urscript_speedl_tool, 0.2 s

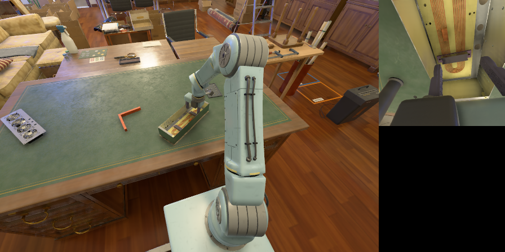R 46 595 609, 0 100 -1, -80 1 61, 65. Base. Camera 1414, 0 76 65, 100 0 0

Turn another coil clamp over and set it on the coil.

speedl(in_tool([-0.001, 0.008, -0.112, 0.00, 0.00, 0.00]), a=5)
rq_move(26)
set_base([0.000, 0.000, 0.00])
